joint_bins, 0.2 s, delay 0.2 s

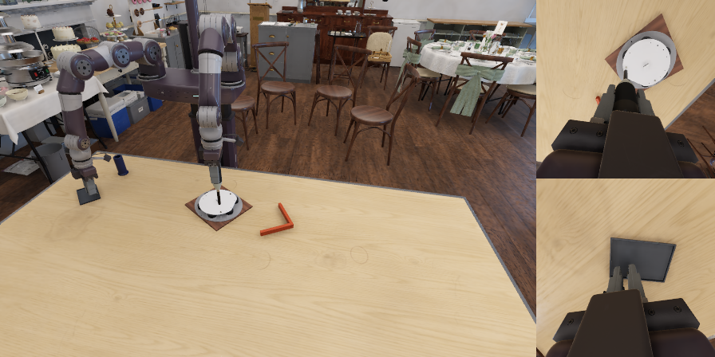R joints 15 84 -4 86 -11 8 24, 493 -309 34, 11 -6 -99, -46 -89 0, 13. L joints 10 39 34 74 1 33 -88, 495 263 202, 1 0 -100, -98 -21 -1, 37. Torso joints 836. Base. Camera 1240 593 782, -79 -15 -59, -20 98 2

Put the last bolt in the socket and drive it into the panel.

128 132 128 124 128 127 127 35 128 128 128 128 128 128 128 75 128 128 128 128
